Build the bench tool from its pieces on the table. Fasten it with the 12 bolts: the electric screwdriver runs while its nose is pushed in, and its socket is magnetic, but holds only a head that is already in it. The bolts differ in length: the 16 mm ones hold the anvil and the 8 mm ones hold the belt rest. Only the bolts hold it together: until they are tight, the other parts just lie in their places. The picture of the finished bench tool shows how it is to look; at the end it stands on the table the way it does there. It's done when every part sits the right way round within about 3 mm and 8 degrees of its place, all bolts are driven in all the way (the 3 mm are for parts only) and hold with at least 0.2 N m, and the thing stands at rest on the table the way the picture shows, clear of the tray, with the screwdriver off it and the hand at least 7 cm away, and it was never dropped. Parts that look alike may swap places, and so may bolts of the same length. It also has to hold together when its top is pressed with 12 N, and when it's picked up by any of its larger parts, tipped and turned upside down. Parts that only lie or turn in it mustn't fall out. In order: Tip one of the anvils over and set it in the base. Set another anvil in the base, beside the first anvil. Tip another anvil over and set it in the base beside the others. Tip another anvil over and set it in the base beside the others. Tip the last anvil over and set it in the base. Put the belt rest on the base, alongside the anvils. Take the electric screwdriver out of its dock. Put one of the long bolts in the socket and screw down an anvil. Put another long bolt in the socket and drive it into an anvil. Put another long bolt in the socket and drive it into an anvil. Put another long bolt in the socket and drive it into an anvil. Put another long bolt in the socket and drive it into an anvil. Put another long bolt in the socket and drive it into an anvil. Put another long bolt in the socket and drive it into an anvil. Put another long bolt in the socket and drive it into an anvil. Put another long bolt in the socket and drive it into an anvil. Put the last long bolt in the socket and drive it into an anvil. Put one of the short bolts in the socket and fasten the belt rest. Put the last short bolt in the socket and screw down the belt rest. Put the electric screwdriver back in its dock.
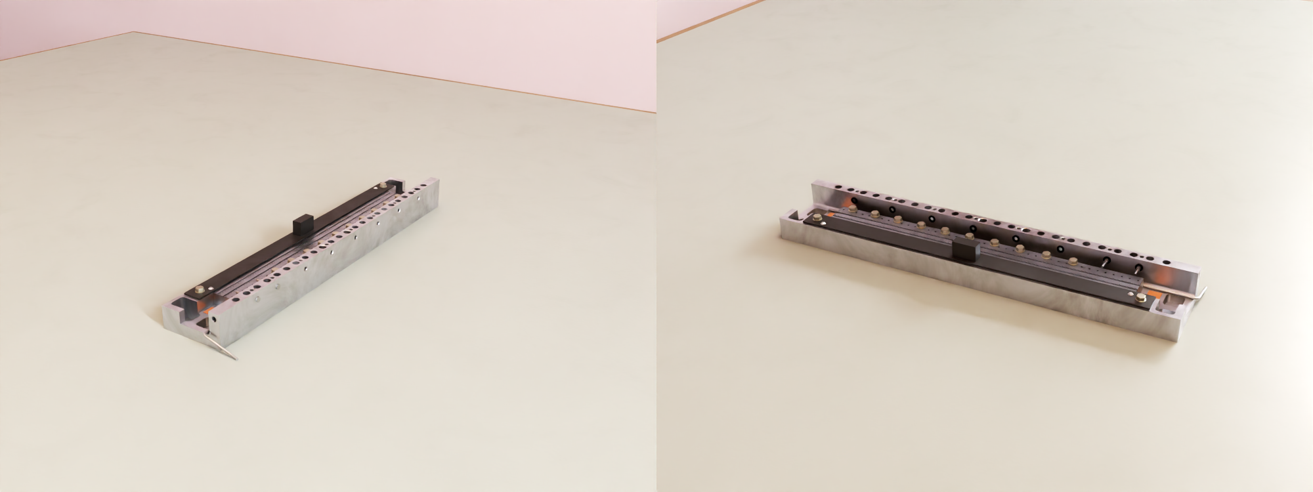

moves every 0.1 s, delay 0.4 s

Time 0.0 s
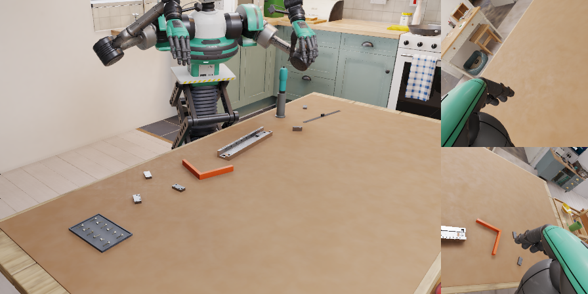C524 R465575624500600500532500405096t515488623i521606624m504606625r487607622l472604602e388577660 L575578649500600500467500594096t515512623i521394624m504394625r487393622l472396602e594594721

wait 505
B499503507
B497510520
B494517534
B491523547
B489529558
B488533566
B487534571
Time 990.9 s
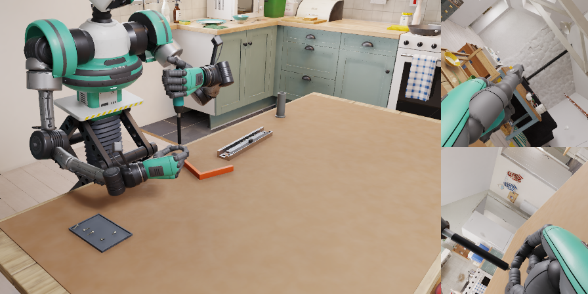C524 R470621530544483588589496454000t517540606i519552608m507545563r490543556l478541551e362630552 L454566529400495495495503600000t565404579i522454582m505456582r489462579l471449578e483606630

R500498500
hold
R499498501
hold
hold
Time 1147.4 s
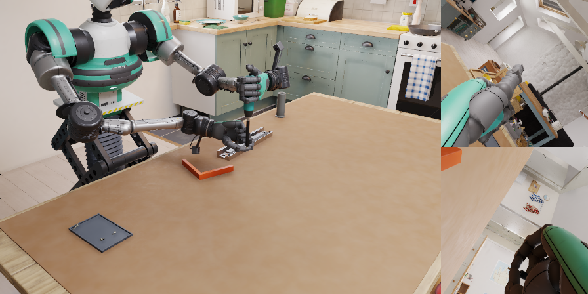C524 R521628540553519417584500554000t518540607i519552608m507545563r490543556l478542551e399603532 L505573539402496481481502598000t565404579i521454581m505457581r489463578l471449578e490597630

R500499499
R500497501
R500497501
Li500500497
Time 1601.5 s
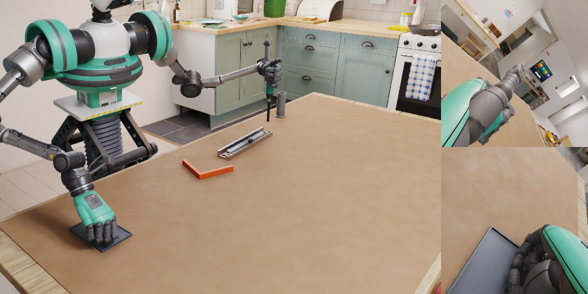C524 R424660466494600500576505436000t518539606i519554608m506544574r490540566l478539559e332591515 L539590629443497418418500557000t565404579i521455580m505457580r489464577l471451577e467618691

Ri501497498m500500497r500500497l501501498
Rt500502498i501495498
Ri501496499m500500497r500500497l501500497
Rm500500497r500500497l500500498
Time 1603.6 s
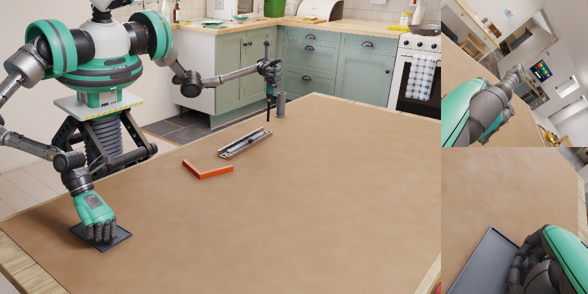C524 R424660466494600500576505436000t518540606i519552608m506544566r490542559l478541553e332595517 L539590629443497418418500557000t565404579i521455580m505457580r489464577l471451577e467618691

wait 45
Ri501497497
hold
hold
hold
hold
hold
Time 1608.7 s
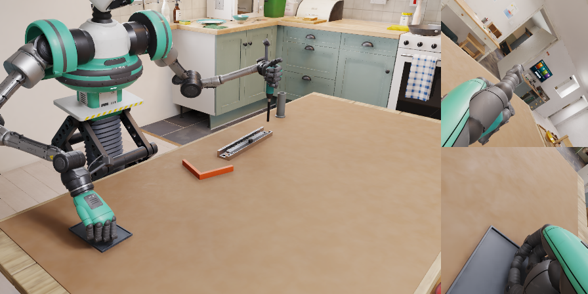C524 R424660466494600500576505436000t518540606i519553608m506544566r490542559l478541553e332595517 L539590628443497418418500557000t565404579i521455580m505457580r489464577l471451577e467618691

hold
hold
hold
hold
Rt500502499
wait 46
R500499501
R499499500
R498499498
R497499497
R496499495
R495500495
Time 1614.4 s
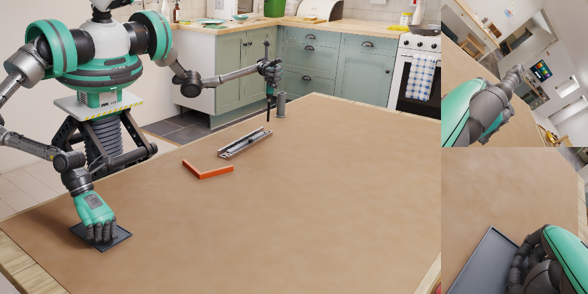C524 R424660466494600500576505436000t518540606i519553608m506544566r490542559l478541553e332595517 L539590628443497418418500557000t565404579i521455580m505457580r489464577l471451577e467618691

R496500495
R496500496
R497499497
R498500497
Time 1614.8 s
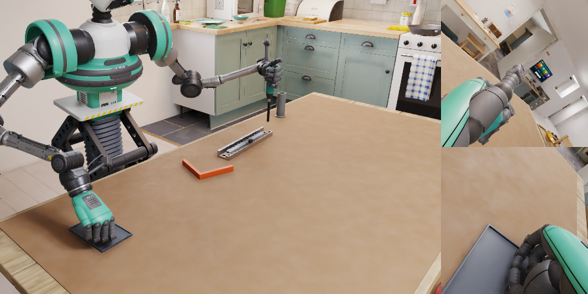C524 R422659464494600500576505436000t518540606i519553608m506544566r490542559l478541553e332594517 L539590628443497418418500557000t565404579i521455580m505457580r489464577l471451577e467618691

R498500498
hold
R499500499
R499501500
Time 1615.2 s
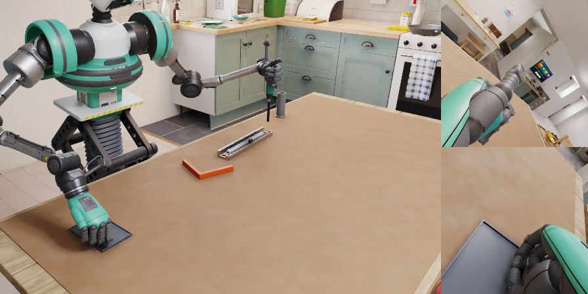C524 R421659463494600500576505436000t518540606i519553608m506544566r490542559l478541553e332594517 L539590628443497418418500557000t565404579i521455580m505457580r489464577l471451577e467618691

hold
R499500500
hold
hold
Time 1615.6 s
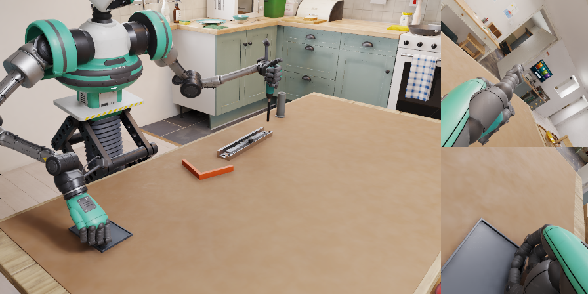C524 R421660462494600500576505436000t518540606i519553608m506544566r490542559l478541553e332594517 L539590628443497418418500557000t565404579i521455580m505457580r489464577l471451577e467618691

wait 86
R499500499
hold
R499500498
hold
R500500500
hold
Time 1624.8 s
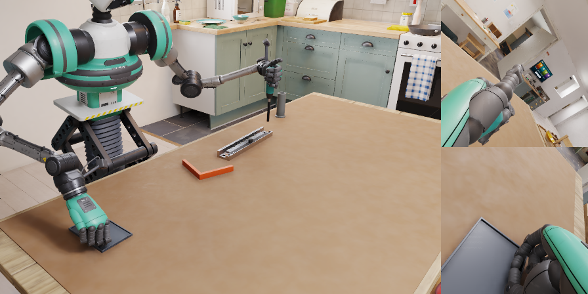C524 R420660462494600500576505436000t518540606i519553608m506544566r490542559l478541553e332594517 L539590629443497418418500557000t565404579i521455580m505457580r489464577l471451577e467618691

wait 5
Rt501502499
hold
Ri500497498
Rt500501500i500499500
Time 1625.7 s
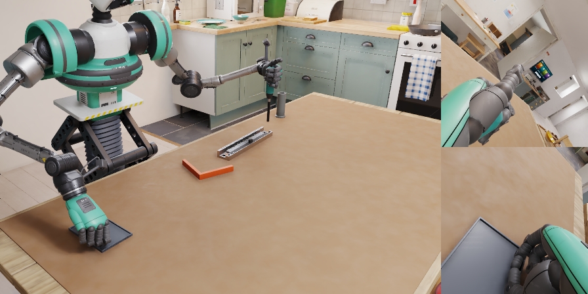C524 R420660462494600500576505436000t518540606i519553608m506544566r490542559l478541553e332594517 L539590628443497418418500557000t565404579i521455580m505457580r489464577l471451577e467618691

Rt499500500i500501500
Rt499499500
Rt500498500i500502500
Rt500497500i500503500
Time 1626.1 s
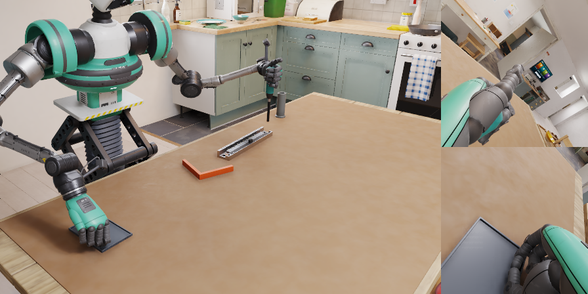C524 R420660462494600500576505436000t519540606i519553608m506544566r490542559l478541553e332594517 L539590629443497418418500557000t565404579i521455580m505457580r489464577l471451577e467618691

Rt500497500i500504500
Ri500504500
hold
hold
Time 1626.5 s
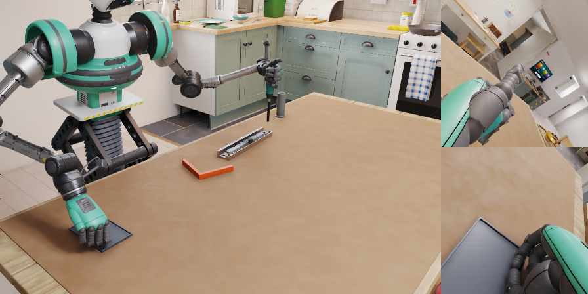C524 R420660462494600500576505436000t518538606i519554607m506544566r490542559l478541553e332594517 L539590628443497418418500557000t565404579i521455580m505457580r489464577l471451577e467618691

Ri499501501
hold
R500501500
Rt500501500
Ri500500501
hold
